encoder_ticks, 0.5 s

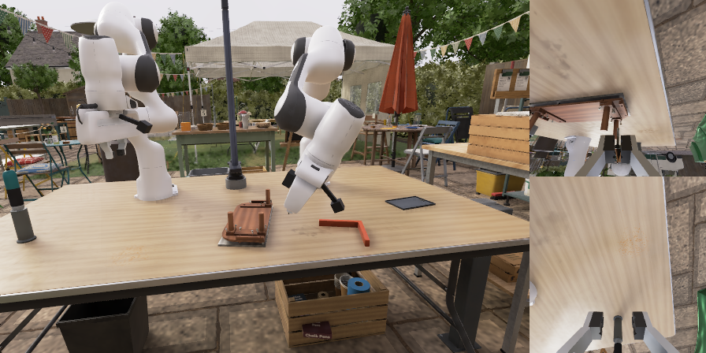R joints 26 -11 -22 140 -5 50 -66, 520 -329 271, 0 0 -100, 96 -28 0, 30. L joints 7 35 10 101 26 57 -119, 644 124 125, -26 -41 -88, 88 -47 -4, 6. Camera 1301 -38 380, -96 13 -25, 14 99 -3
2342,1923,1800,3640,1990,2622,1296,30,2124,2444,2165,3201,2347,2691,695,6

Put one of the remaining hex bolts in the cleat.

2342,1923,1800,3640,1991,2622,1295,30,2188,2478,2195,3187,2271,2657,647,0
